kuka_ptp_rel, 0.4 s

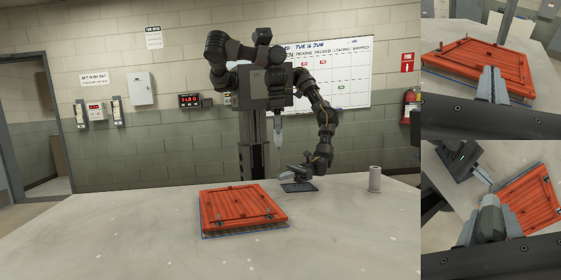R joints 107 20 -112 106 -70 11 112, 504 -152 314, 1 0 -100, 89 -46 0, 34. L joints 49 0 -125 42 43 30 -100, 504 -146 98, 11 -99 -7, -99 -11 0, 2. Torso joints 846. Base. Camera 1255 -586 428, -97 18 -16, 20 98 -9

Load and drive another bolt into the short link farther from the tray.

R: PTP_REL {A1 -2.09, A2 0.00, A3 -0.78, A4 -0.73, A5 0.84, A6 -2.03, A7 -0.74}
R: GRIP(24.1)
L: PTP_REL {A1 -0.02, A2 -0.03, A3 0.03, A4 -0.09, A5 -0.03, A6 0.05, A7 0.02}
L: GRIP(3.4)
